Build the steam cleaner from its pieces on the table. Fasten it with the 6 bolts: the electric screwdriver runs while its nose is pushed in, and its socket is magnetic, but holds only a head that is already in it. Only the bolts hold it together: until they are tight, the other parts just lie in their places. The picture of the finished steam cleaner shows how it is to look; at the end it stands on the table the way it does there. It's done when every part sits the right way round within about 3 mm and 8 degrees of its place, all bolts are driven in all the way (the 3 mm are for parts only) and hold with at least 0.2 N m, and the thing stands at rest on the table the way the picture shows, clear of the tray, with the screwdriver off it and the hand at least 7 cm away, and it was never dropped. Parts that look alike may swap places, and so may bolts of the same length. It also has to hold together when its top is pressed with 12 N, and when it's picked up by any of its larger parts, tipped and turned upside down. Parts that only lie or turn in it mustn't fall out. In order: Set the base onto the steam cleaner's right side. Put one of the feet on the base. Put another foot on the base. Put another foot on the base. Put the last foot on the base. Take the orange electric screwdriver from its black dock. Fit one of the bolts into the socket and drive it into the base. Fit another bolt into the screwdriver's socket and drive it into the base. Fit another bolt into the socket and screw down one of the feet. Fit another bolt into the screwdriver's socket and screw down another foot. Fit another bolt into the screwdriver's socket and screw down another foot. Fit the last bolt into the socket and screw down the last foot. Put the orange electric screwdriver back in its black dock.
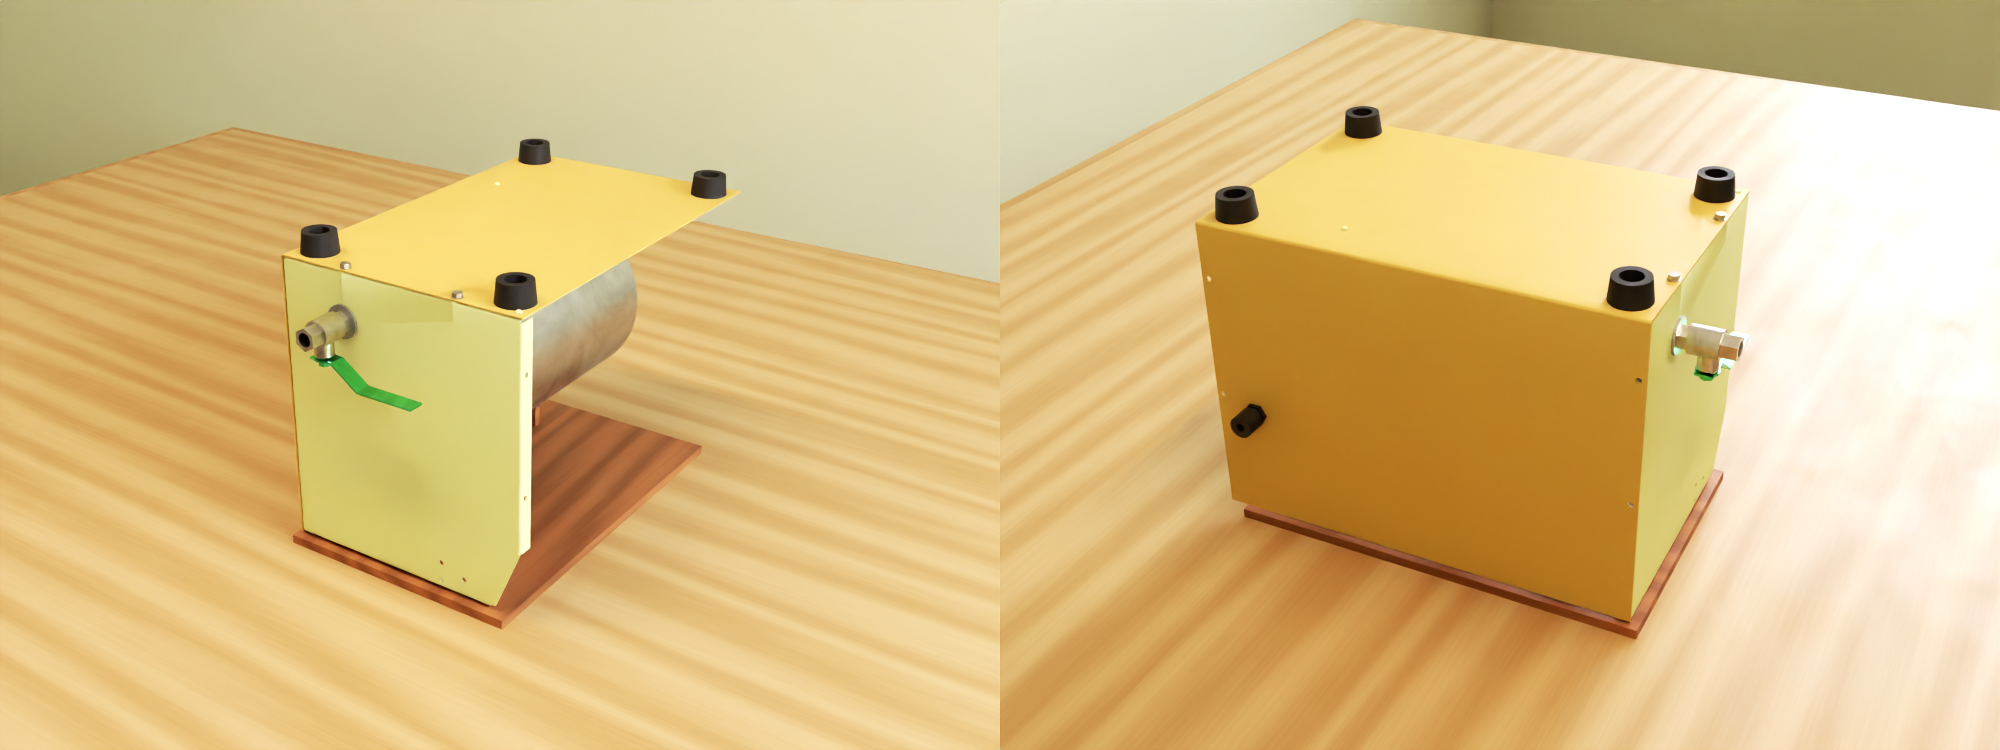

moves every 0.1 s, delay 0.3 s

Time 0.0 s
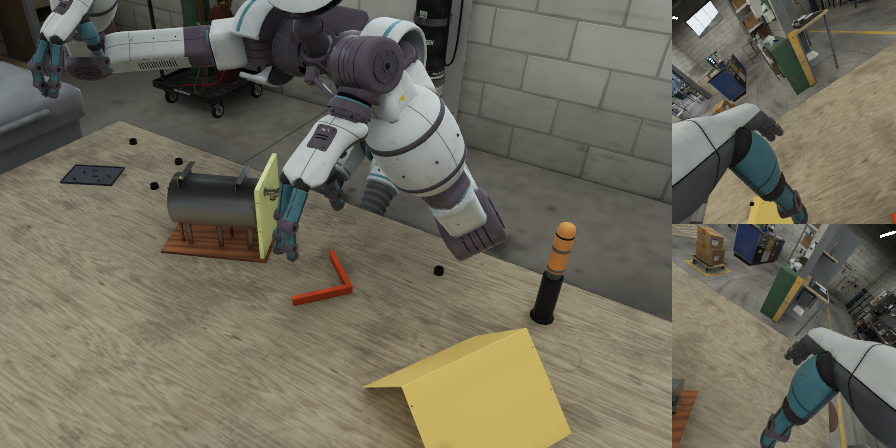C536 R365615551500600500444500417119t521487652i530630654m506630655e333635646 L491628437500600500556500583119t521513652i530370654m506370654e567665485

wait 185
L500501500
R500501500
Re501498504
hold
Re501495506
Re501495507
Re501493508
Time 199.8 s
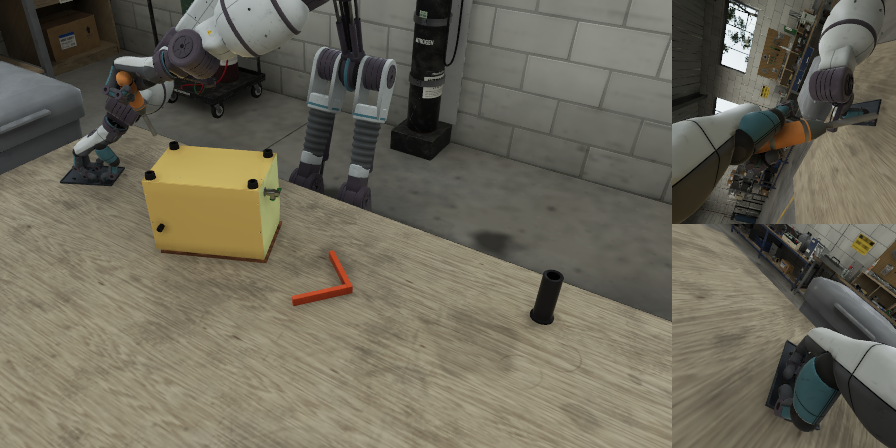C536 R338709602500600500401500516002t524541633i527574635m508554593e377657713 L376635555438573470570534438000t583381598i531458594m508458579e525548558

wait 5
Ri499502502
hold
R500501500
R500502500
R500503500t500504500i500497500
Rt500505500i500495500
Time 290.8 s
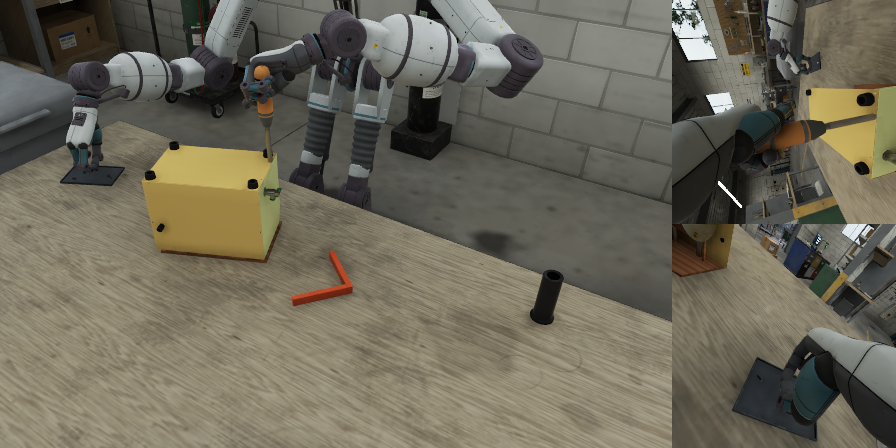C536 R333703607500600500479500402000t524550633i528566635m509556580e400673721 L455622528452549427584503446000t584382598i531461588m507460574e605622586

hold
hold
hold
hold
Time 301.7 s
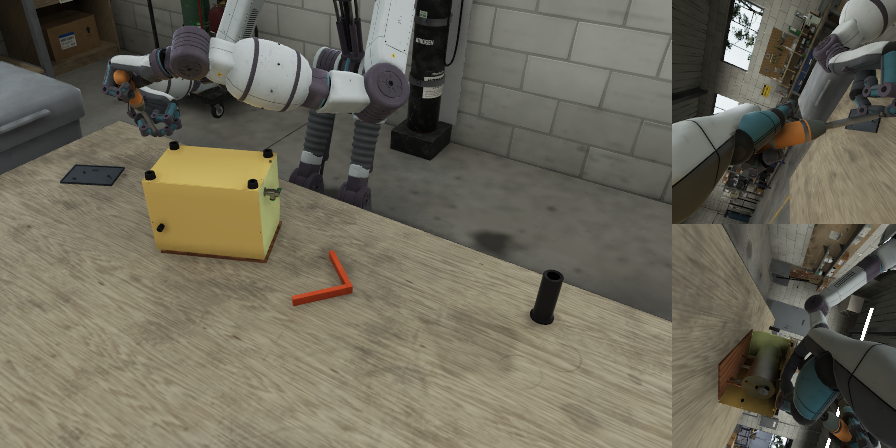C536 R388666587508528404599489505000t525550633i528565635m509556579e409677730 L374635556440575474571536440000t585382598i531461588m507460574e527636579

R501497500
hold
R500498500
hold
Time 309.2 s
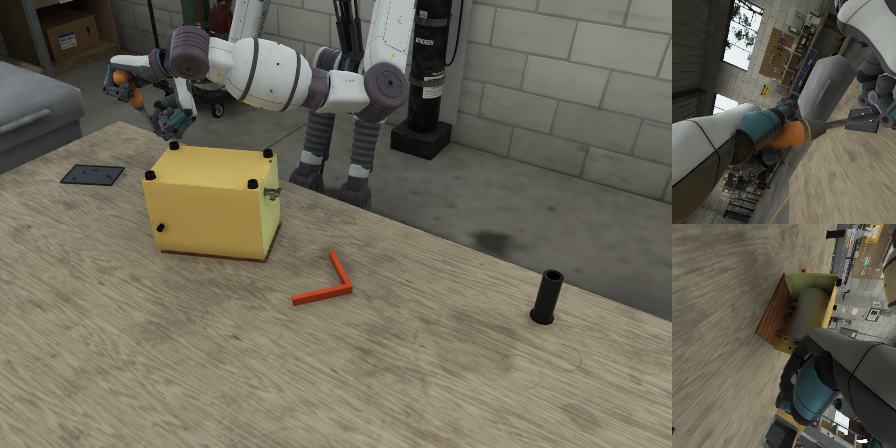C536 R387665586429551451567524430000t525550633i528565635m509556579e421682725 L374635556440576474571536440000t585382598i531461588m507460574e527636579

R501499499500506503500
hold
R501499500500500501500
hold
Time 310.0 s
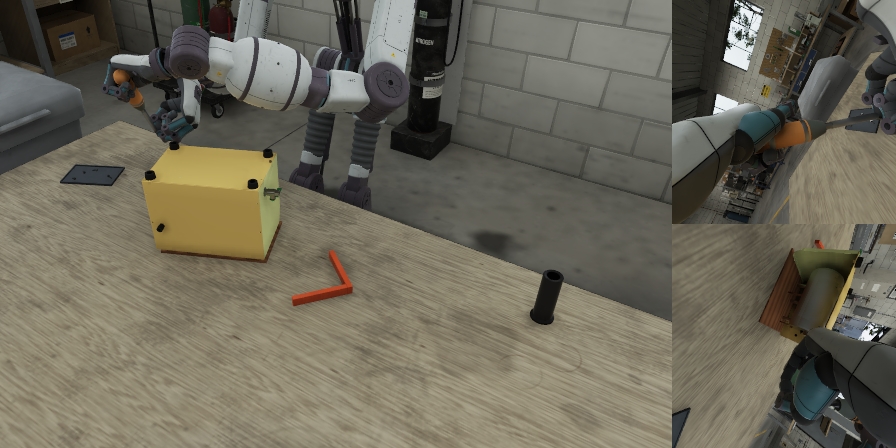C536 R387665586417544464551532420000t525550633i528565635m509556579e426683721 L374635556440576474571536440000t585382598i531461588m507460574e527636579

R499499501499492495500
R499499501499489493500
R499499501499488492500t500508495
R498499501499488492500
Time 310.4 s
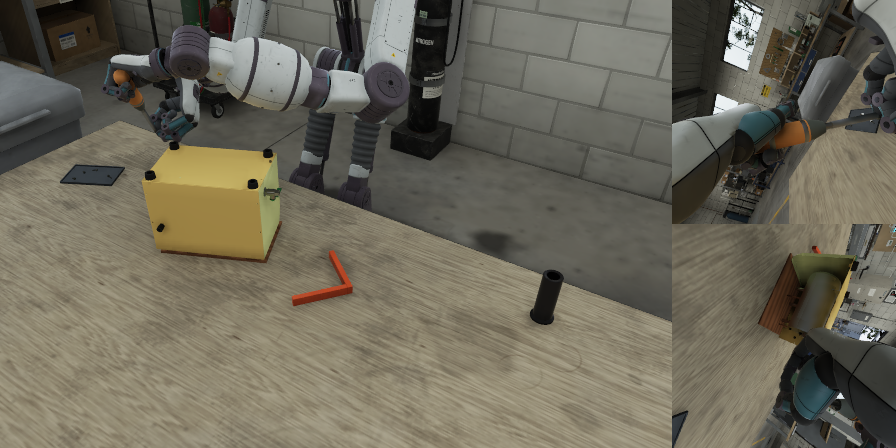C536 R387665586421546460556530423000t525550633i528565635m509556579e424682722 L375635556440576474571536440000t585382598i531461588m507460574e527635579

R498499501499488492500
R498499501499488493500
R499499500499492495500
hold
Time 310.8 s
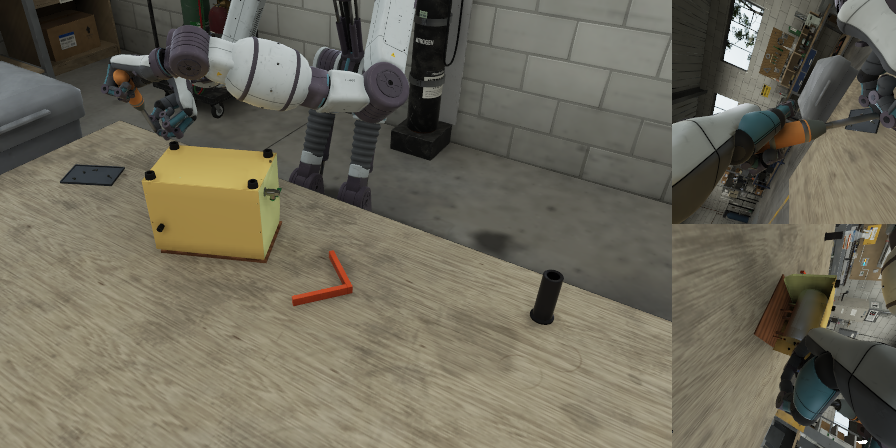C536 R388665586434553447571522433000t525550633i528565635m509556579e413679727 L374635556440576474571536440000t585382598i531461588m507460574e527636579

hold
hold
hold
hold
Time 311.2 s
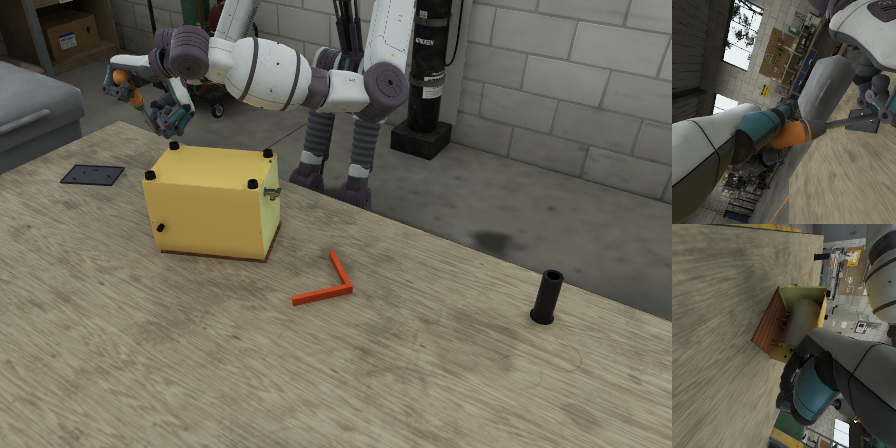C536 R388665586442556441578517439000t525550633i528565635m509556579e406676731 L374635556440576474571536440000t585382598i531461588m507460574e527636579

Ri500496498
R500500501t500507496
Ri500496499
Rt501506496i501497499
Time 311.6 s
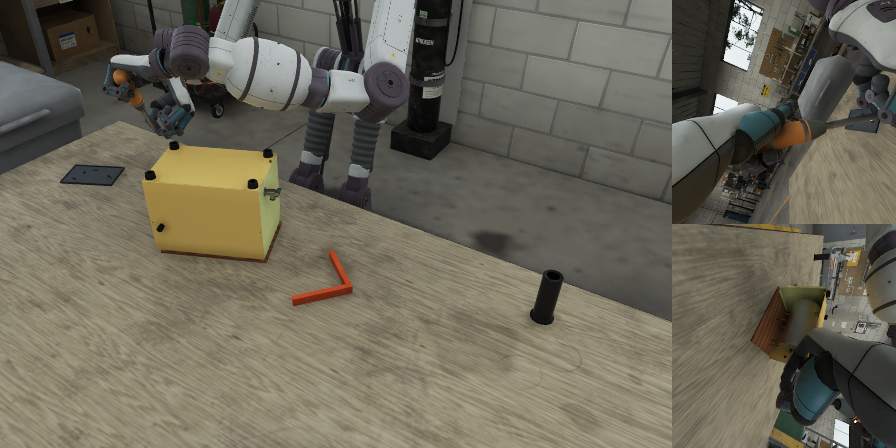C536 R388665586442556441578517439000t525550633i528565635m509556579e406676731 L374635556440576474571536440000t585382598i531461588m507460574e527636579

hold
R500501501e503502499
R500503502i500497499
R501506503
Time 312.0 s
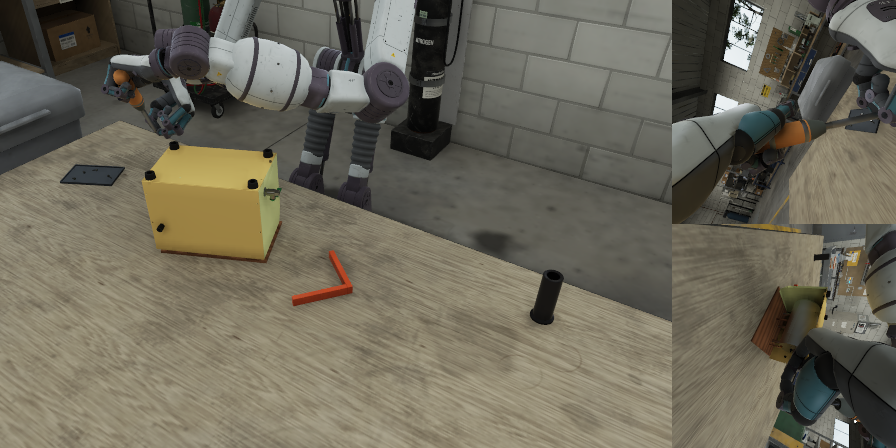C536 R388665586442556441578517439000t525550633i528565635m509556579e406676731 L374635556440576474571536440000t585382598i531461588m507460574e527636579

R501506504
R501507505
R501507505
R501506504
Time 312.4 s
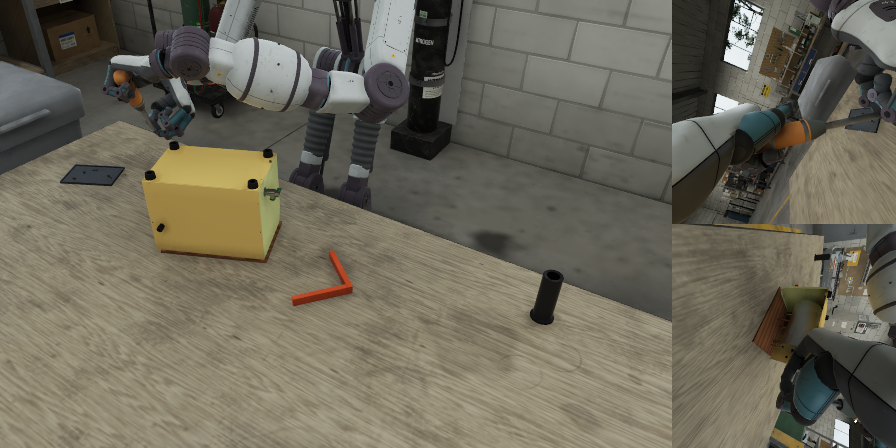C536 R388666587442556441578517439000t525550633i528565635m509556579e407677732 L374635556440575474571536440000t585382598i531461588m507460574e527636579

R500504503
hold
hold
hold
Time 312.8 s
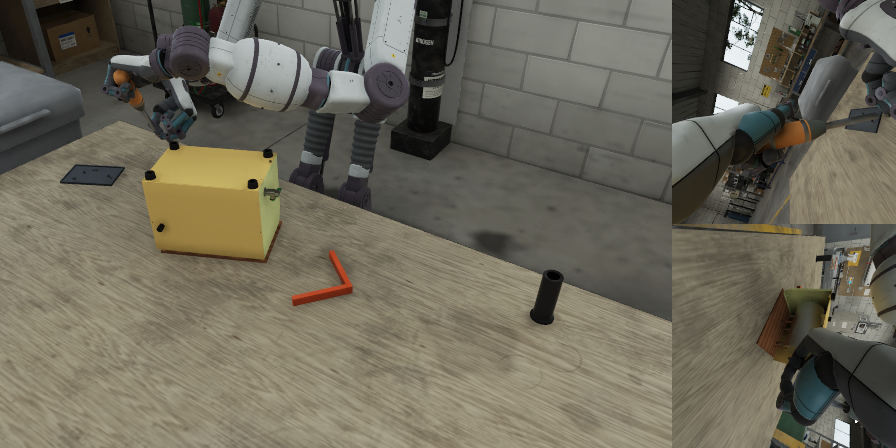C536 R388669589442556441578517439000t525550633i528565635m509556579e408677735 L374635556440575474571536440000t585382598i531461588m507460574e527636579

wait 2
R501500500500499500500
R500500501499497499500
R499499501497494499500
R498499502494490498500
R497499502493487497500e478487520
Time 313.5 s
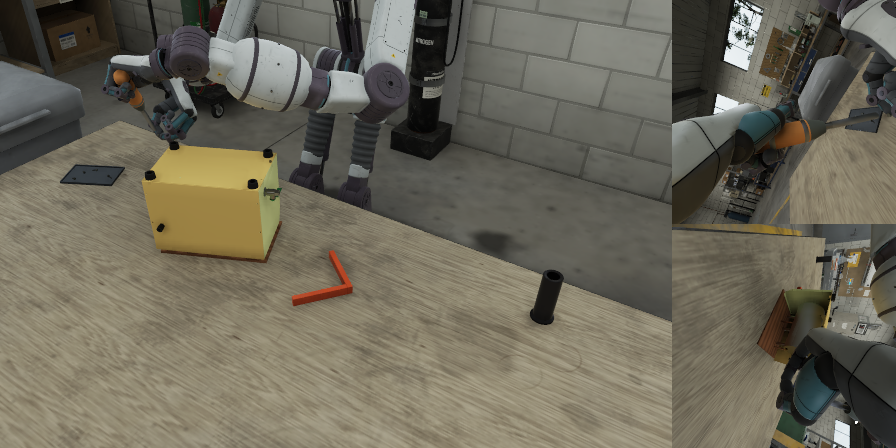C536 R388669589443556440579516440000t525550633i528565635m509556579e408677736 L374635556440575474571536440000t585382598i531461588m507460574e527636579

R497499502492486496500
R497499502492486496500
R496499502492486496500
R496498502492486496500
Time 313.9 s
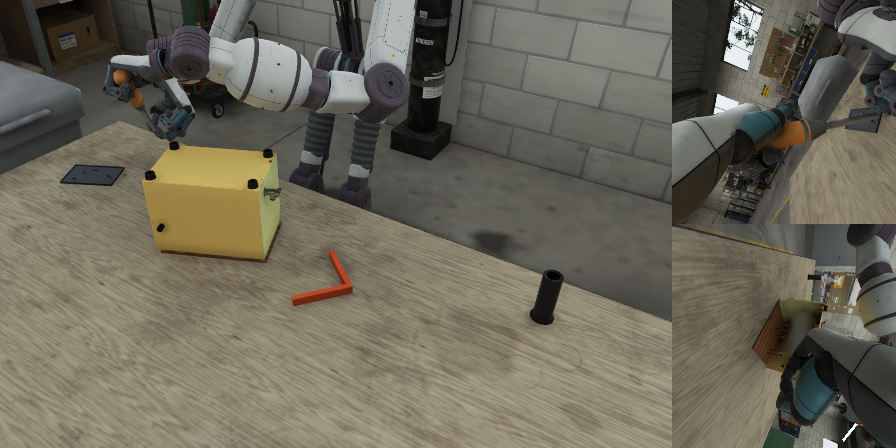C536 R388669589455552428587509452000t525550633i528565635m509556579e401673742 L374635556440575474571536440000t585382598i531461588m507460574e527636579

R496499502492486497500e485489506
R496499501492486497500
R497499501493486496500
R497499500493486496500
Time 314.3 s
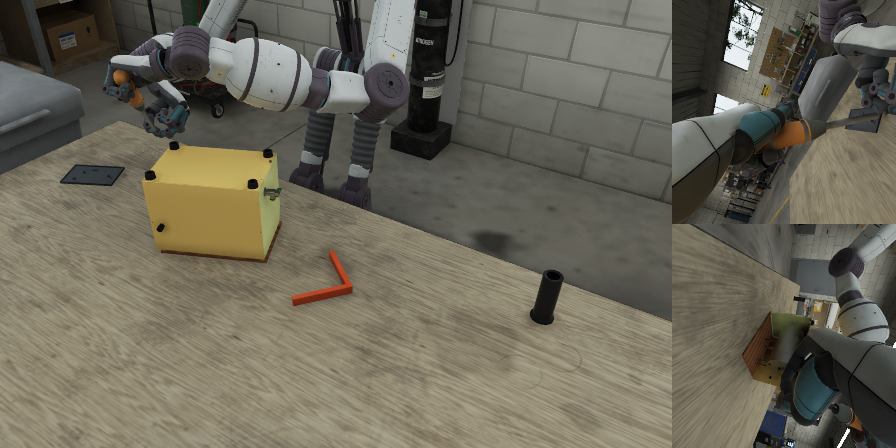C536 R387668589473545415595500470000t525550633i528565635m509556579e391666749 L374635556440575474571536440000t585382598i531461588m507460574e527636579

R497500500492486497500
R496500501493487497500
R497499501494489497500t500506496
R499499500496492498500
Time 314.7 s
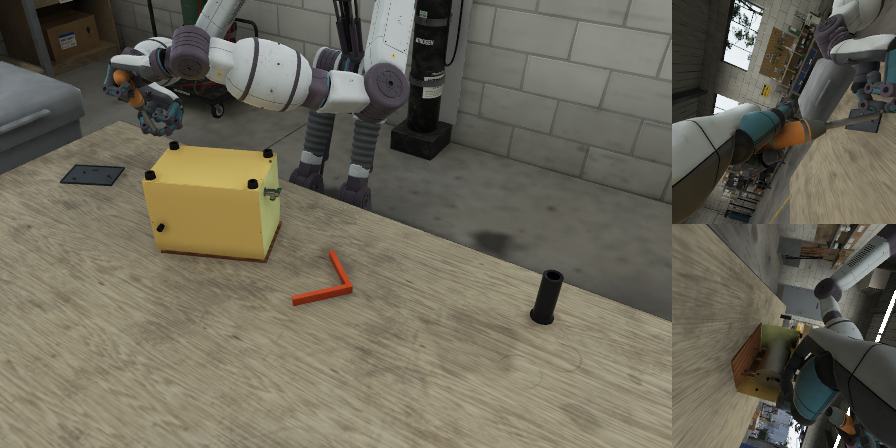C536 R387667589494536407599493491000t525550633i528565635m509556579e388665748 L374635556440575474571536440000t585382598i531461588m507460574e527636579

hold
hold
R500500500500500500500
hold
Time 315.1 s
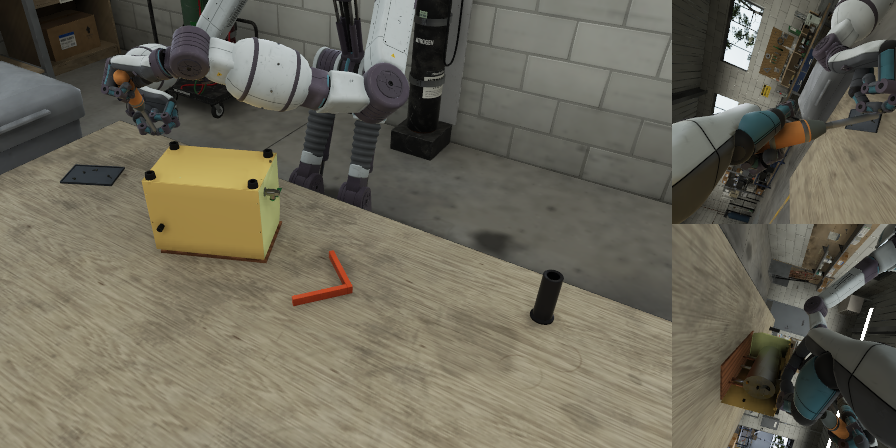C536 R387667590509529405599489506000t524550633i528565635m509556579e389666743 L374635556440575474571536440000t585382598i531461588m507460574e527636579

hold
hold
hold
hold
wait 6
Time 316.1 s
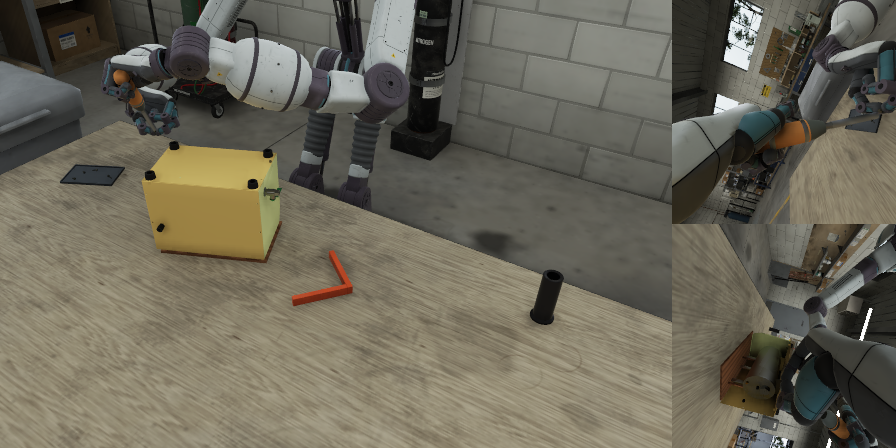C536 R387667589509529405599489506000t524550633i528565635m509556579e389666743 L374635556440575474571536440000t585382598i531461588m507460574e527636579

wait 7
Rt501506496
hold
hold
hold
R501500499t502507495i501496498
R502499498t502508495i501495498
R503498496
R503498495
R503498496
R503498497
R502498498
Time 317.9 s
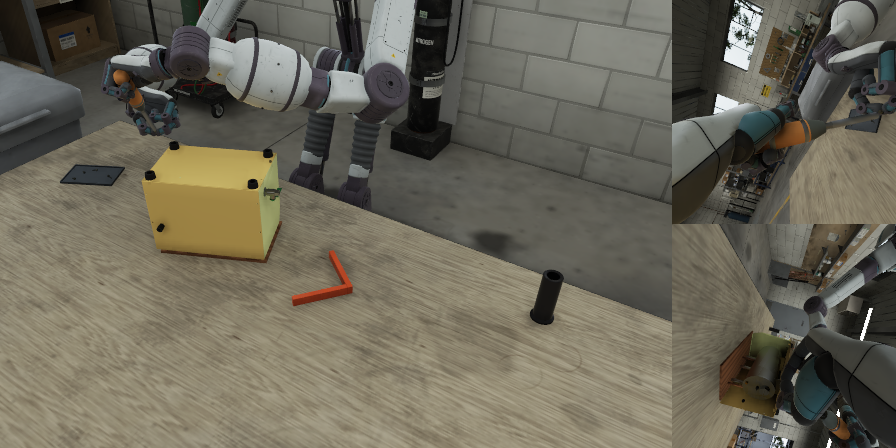C536 R387667589509529405599489506000t524550633i528565635m509556579e389666742 L374635556440575474571536440000t585382598i531461588m507460574e527636579

R501498499
R501498500
hold
R500499501
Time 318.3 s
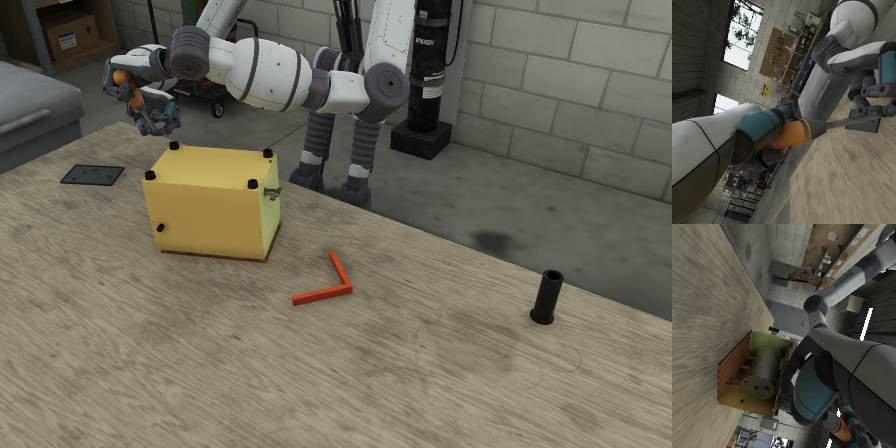C536 R388666587509529405599489506000t524550633i528565635m509556579e389666740 L374635556440575474571536440000t585382598i531461588m507460574e527636579

R500499500
R500498500
hold
R500498500
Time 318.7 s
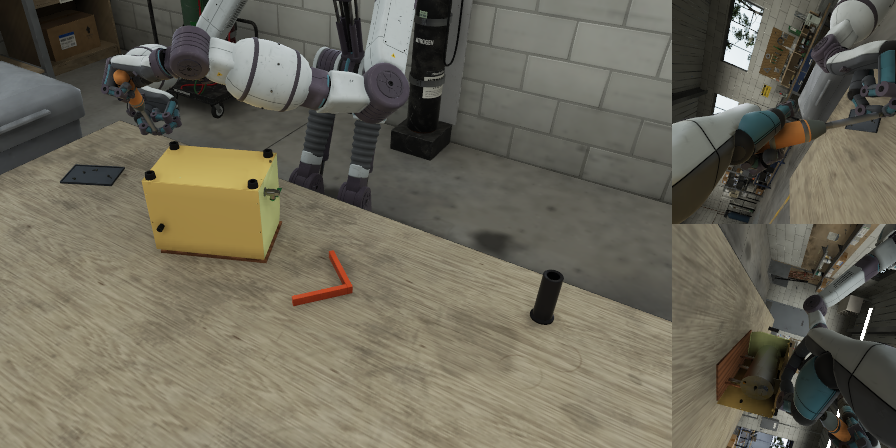C536 R388665587509529405599489506000t524550633i528565635m509556579e389666740 L374635556440575474571536440000t585382598i531461588m507460574e527636579

hold
R500498500
hold
R500498500
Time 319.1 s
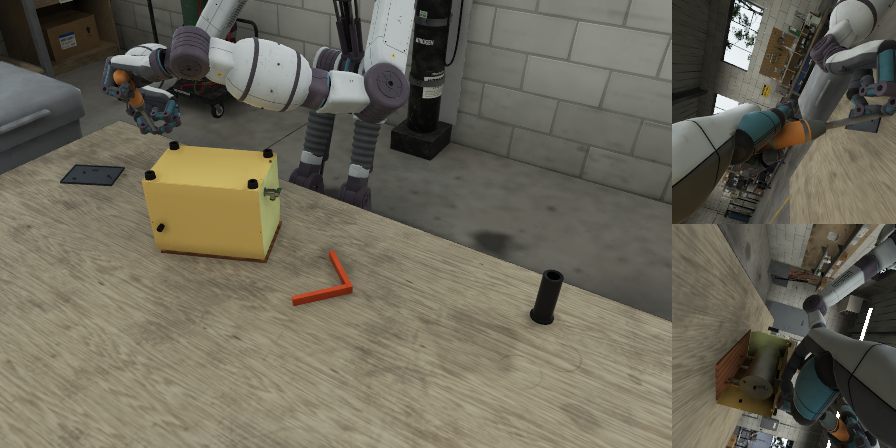C536 R388665587509529405599489506000t524550633i528565635m509556579e389666740 L374635556440575474571536440000t585382598i531461588m507460574e527636579

R500500500
R500500500
hold
hold
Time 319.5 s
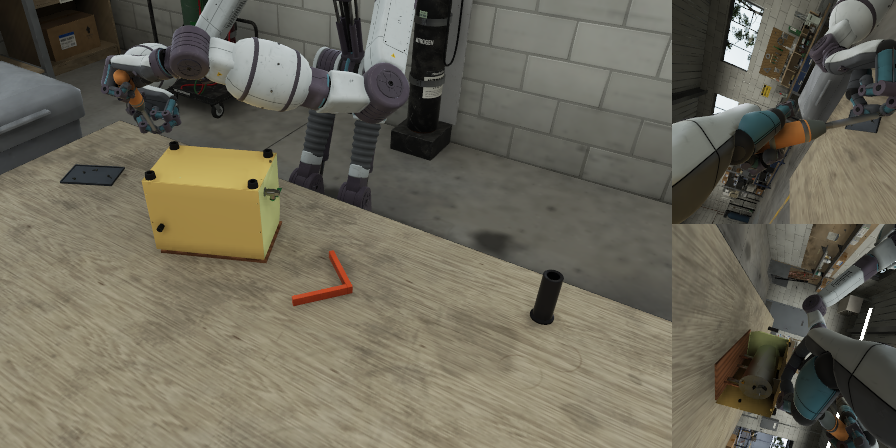C536 R388664587509529405599489506000t524550633i528565635m509556579e388666740 L374635556440576474571536440000t585382598i531461588m507460574e527636579

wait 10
R501500499
R501500498
R500500498
R500500498
R500499498501500500500
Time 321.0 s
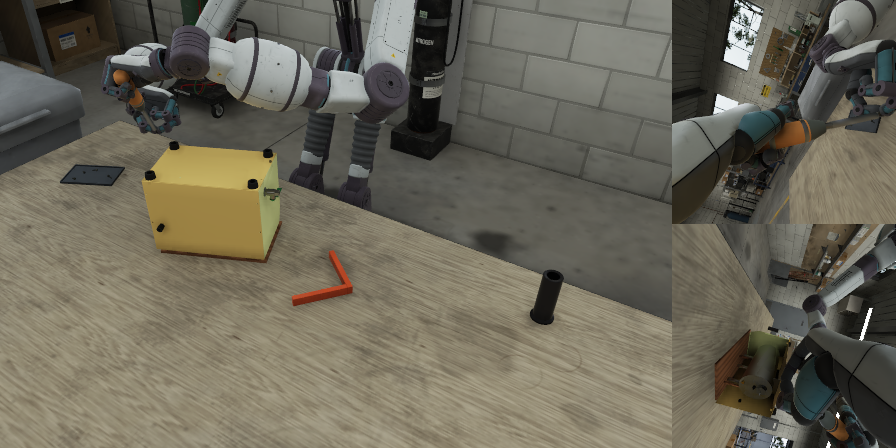C536 R388664587509529405599489506000t524550633i528565635m509556579e388666740 L374635556440576474571536440000t585382598i531461588m507460574e527636579

R500498499506500499500
R500497500513501497500
R500496500517501496500
R501497500518501496500
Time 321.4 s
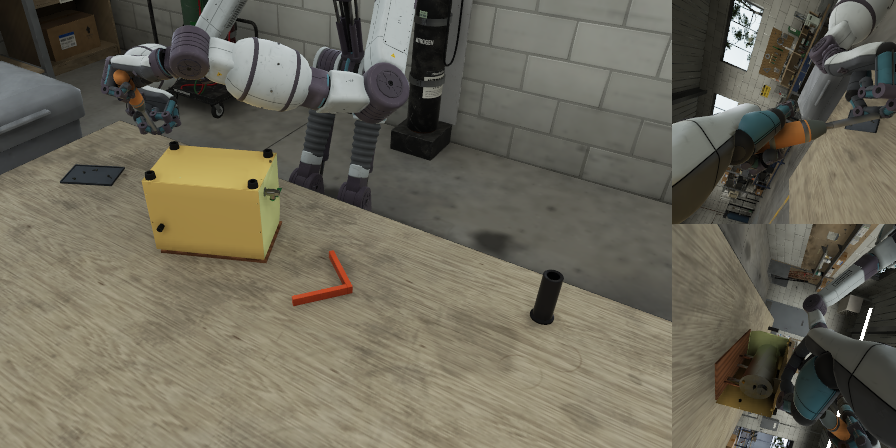C536 R388664586509529405599489506000t524550633i528565635m509556579e388666739 L375635556440576474571536440000t585382598i531461588m507460574e527636579

R500497500517501496500
R499497500516501496500
R500498500510500497500
hold
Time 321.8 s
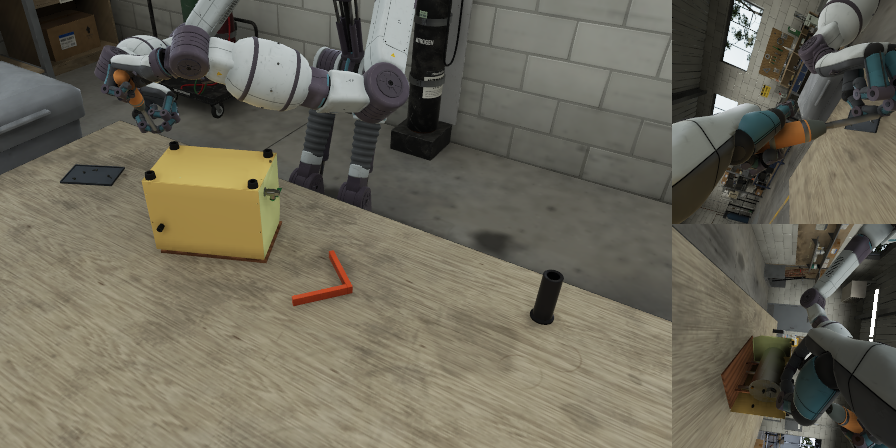C536 R389664586509549413598483501000t524550633i528565635m509556579e379660737 L374635556440576474571536440000t585382598i531461588m507460574e527636579

hold
hold
hold
Rt501509494
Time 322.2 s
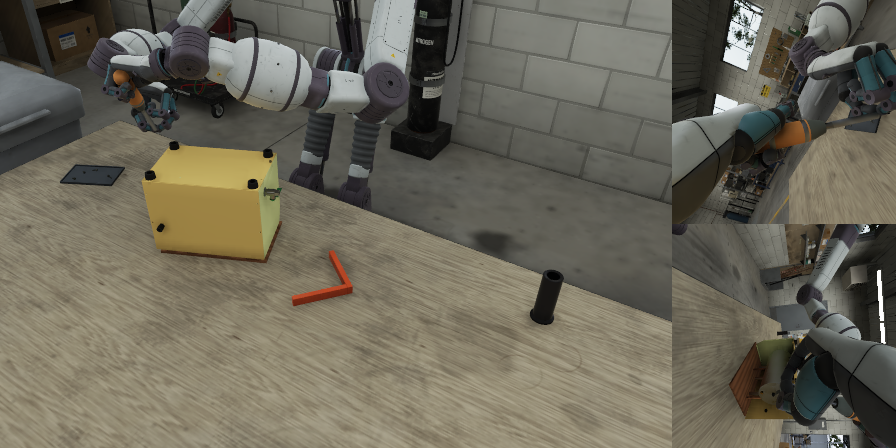C536 R389664586511561422598479498000t524550633i528565635m509556579e374656733 L374635556440576474571536440000t585382598i531461588m507460574e527636579

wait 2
R500499500500501501500
R500499500501504502500
R501499500501507504500
R502499500501509506500
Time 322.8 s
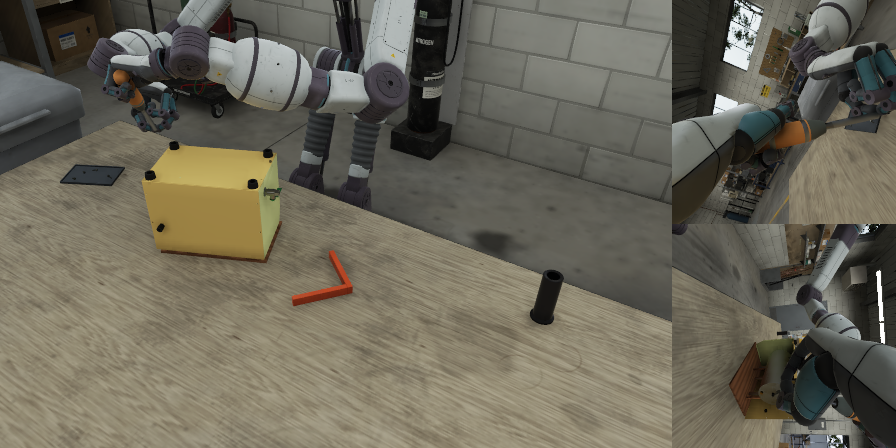C536 R389664586511561422598479498000t524550633i528565635m509556579e374656733 L375635556440576474571536440000t585382598i531461588m507460574e527636579

R502499500501511507500i500496499
R502499500501512507500
R503499500501512508500
R502500499500511508500t501508496i501495498
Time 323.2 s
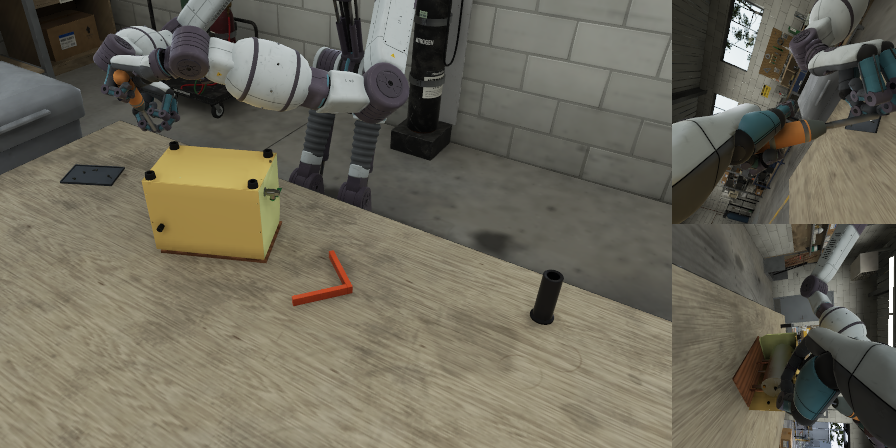C536 R388664586501563422598484488000t524550633i528565635m509556579e374655736 L374635556440576474571536440000t585382598i531461588m507460574e527636579

R502499499500509506500i501493496
hold
hold
R500500500500500500500t501508496i501494497
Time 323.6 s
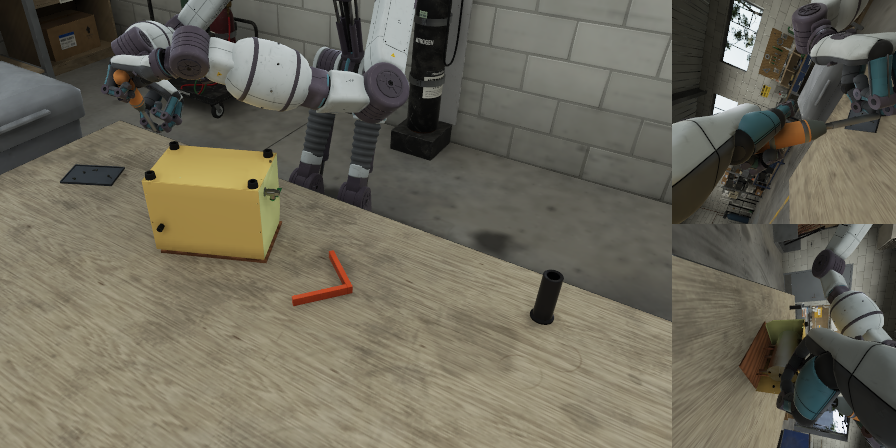C536 R388664586480563425596496471000t524551633i528564635m509556579e374655740 L375635556440576474571536439000t585383598i531461588m507460574e527636579

hold
R500500500
hold
hold
Rt501506497i501495498
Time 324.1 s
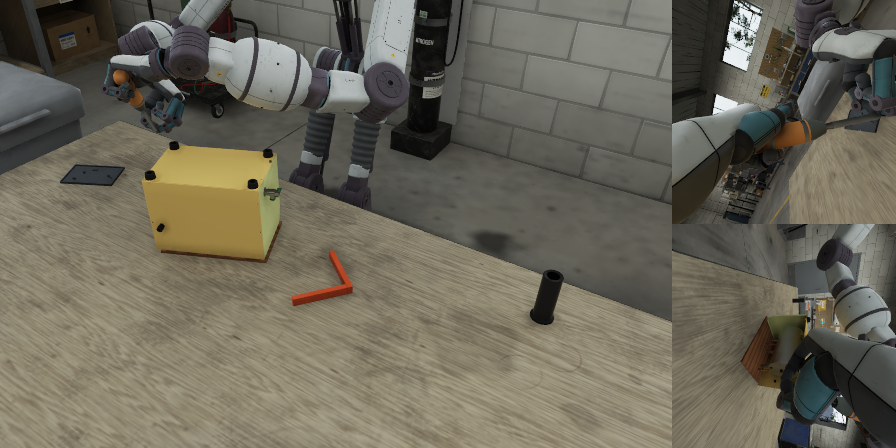C536 R388664586475562426594498467000t524551633i528564635m509556579e375655740 L374635556440576474571535439000t585383598i531461588m507460574e527636579

Ri501496498
Rt501505498
Rt500505498i500497499
R500501501t500504498
R501502501i500498499m500500501
R501505503
R501506504m500499502
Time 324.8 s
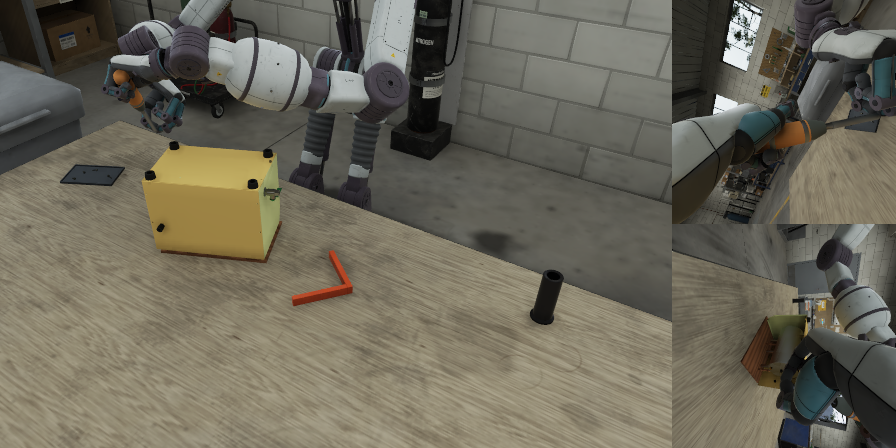C536 R388664586476562426594498467000t524550633i528563635m509556579e375655740 L374635556440576474571535439000t585383598i531461588m507460574e527636579

R501507504m500499502
R501507504m500500502
R501507504
R501505504t500502499i500500499m500500504
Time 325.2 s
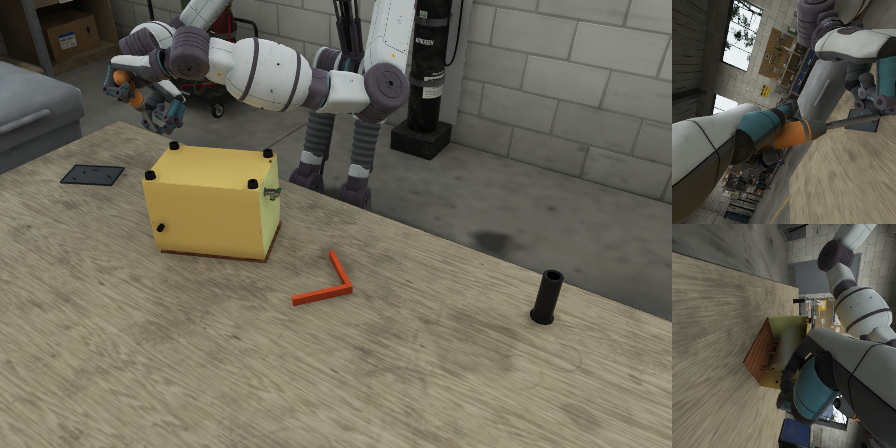C536 R388666587476563426594498467000t524550633i528563635m509555580e375655742 L374635556440575474571536439000t585383598i531461588m507460574e527636579

Ri500500499m500499505
R500500501t500503499i500499500m500499505
Ri500498499m500500501
Rm500500498
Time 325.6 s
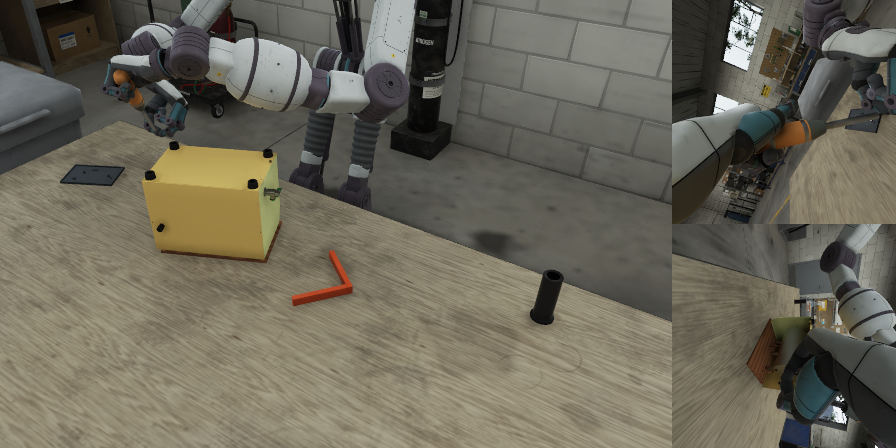C536 R389668589476563426594498467000t524551633i528564635m509555583e376656744 L374635556440575474571536440000t585383598i531461588m507460574e527636579

Rm500500498
Ri500498500
Rm500500501
Ri500499500
Rt500502499m500500502
Rm500500503
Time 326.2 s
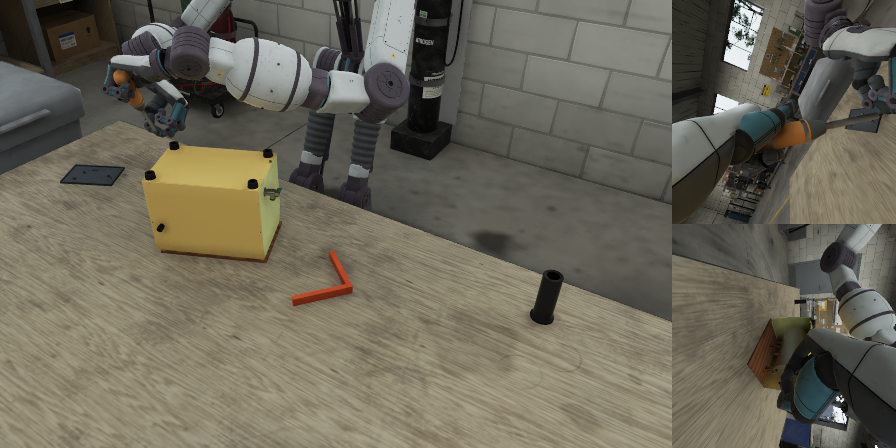C536 R389668589476563426594498467000t524551634i528564635m509554585e376656744 L374635556440575474571536440000t585383598i531461588m507460574e527636579

Rm500500503
Rt501502499
hold
Rm500500501
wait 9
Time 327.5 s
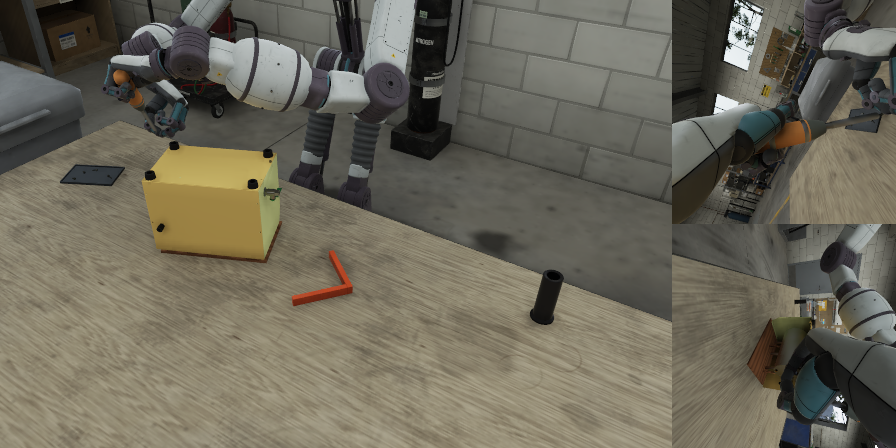C536 R389668589476563426594498467000t524551634i528564635m509554590e376656744 L374635556440575474571536440000t585383598i531461588m507460574e527636579

R501500502 L501497500
R503501511t501499499i500502500m499500501 L502488500
R503502520501502499500t500494500i499507500m499500502 L505479498500499499500
R495506521505507495500t500491500i499510500m500500503 L517478491498495497500
R484511517510514491500t500492500i499509500 L531483482496491495500
R476515510513519488500 L540488475495488494500
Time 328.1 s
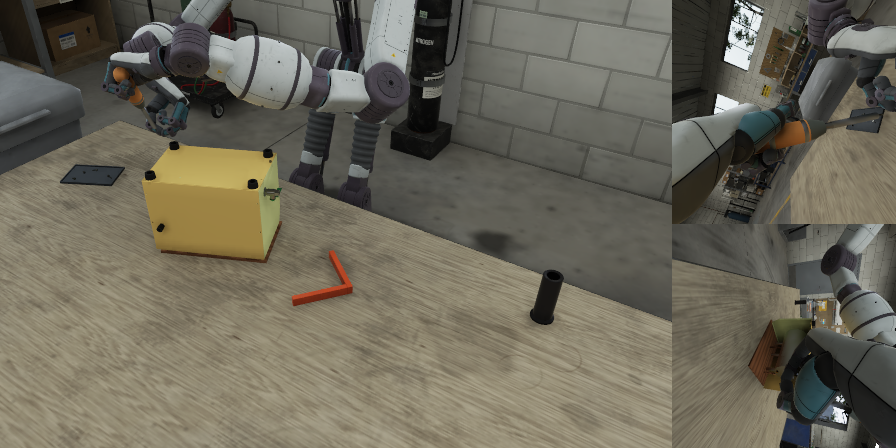C536 R390669593475563427594498466000t524549633i528567635m508554591e376655749 L375631555440576473572536440000t585383598i531461588m507460574e527634577

R470517504514523486500 L543491473494488494500
R467518503514525485500e510511489 L543492474494488494500
R465517504513526485500 L543492475495488494500
R466517505512527486500 L542491476495488494500
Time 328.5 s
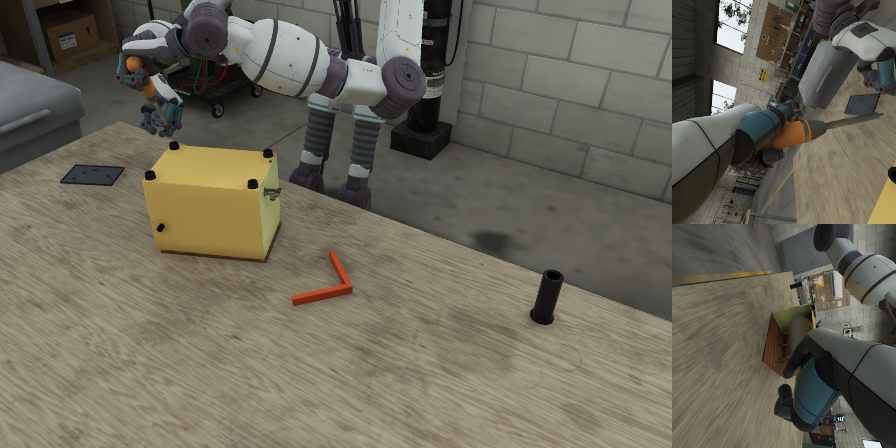C536 R382674599471577443584491446003t524541633i527576635m509554593e377655752 L389625547450577460581527449000t585383598i531461588m507460574e536631574

R467517505511528486500 L542490477494488494500
R467517503510528487500 L541490476494487494500
R466516503509528487500e512512483 L541491475494487494500
R465515503508529487500 L540490476495488493500
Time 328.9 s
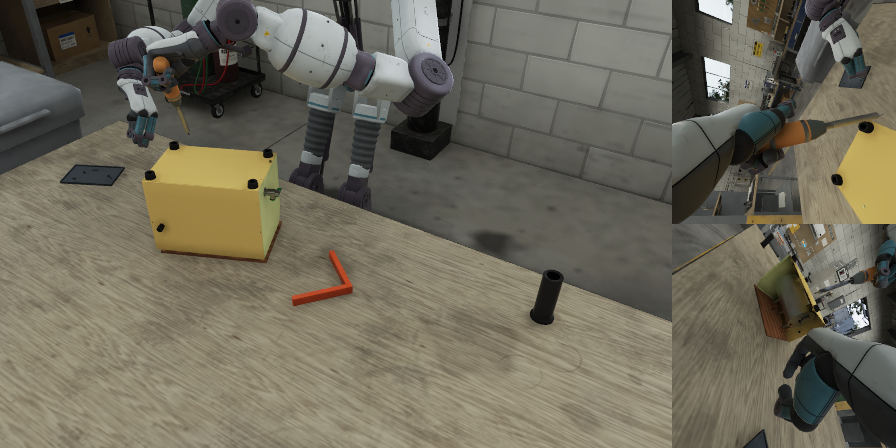C536 R367683602474592470554488417003t524541633i527576635m509554593e381659747 L408622535464576446591516462000t585383598i531461588m507460574e551627571

R466516504507529488500 L540490476495488493500
R466516505506530489500 L540489475494487494500
R467516505505529490500 L541491474494487494500
R473512504503523493500e513509485 L541491473495487494500
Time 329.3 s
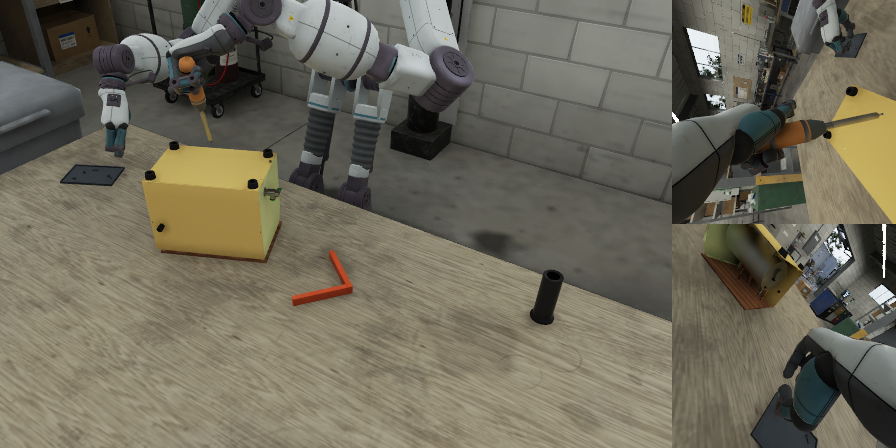C536 R353691605487599491512492401003t524541633i527576635m509554593e386664741 L426618523481572434597505478000t585383598i531461588m507460574e562624570

R481508502502516496500 L541491473495488494500
R491504501501509499500 L538492475494488494500
L535495477495488494500
L524503485497492496500
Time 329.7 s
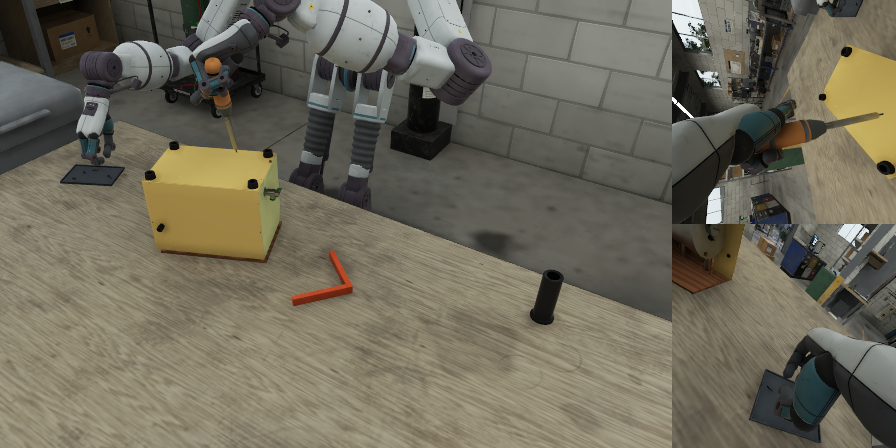C536 R341697607500600499474499403003t524541633i527576635m509554593e391668734 L445614511500566425600496497000t585383598i531461588m507460574e571619570

L513511492498496498500
L505515497
L501512499
L500505500
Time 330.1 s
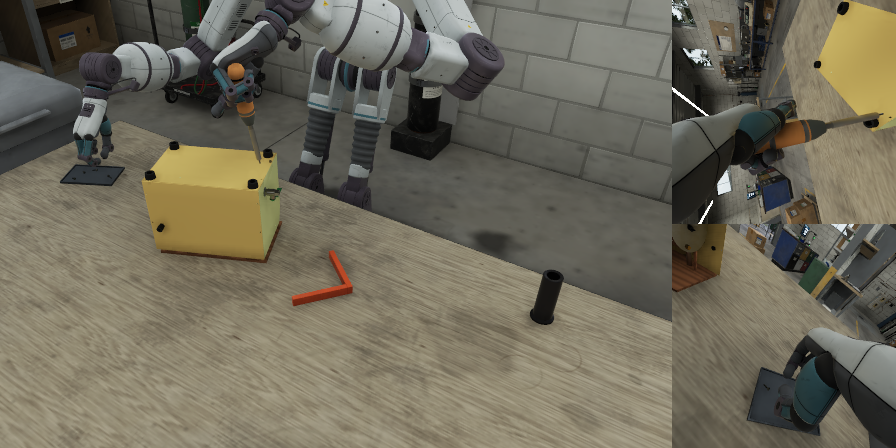C536 R339697607500600500469500405003t524541633i527576635m509554593e392669732 L459615502515560422599490511000t585383598i531461588m507460574e578617571

L500501501
hold
hold
hold
